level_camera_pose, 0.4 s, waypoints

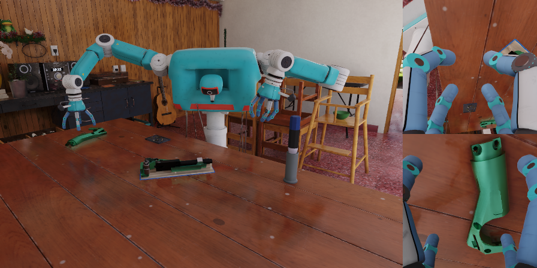R -617 361 1334, 0 100 -1, -35 1 94, 123, tips 0 -68 123, 69 0 123, 0 68 123, -69 0 123. L 219 257 1024, -28 96 6, 8 9 -99, 45, tips 0 29 124, 30 0 123, 0 -30 123, -29 0 123. Base. Camera 1216, -1 30 95, 100 2 0
R346590584500600499465501594123t500500500i500500500m500500500r500500500 L555564506472596506508509401045t500500500i500500500m500500500r500500500 B500500500

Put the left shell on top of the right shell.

R338599591499600500459500591126t500496500i504500500m500504500r496500500 Lt500499500
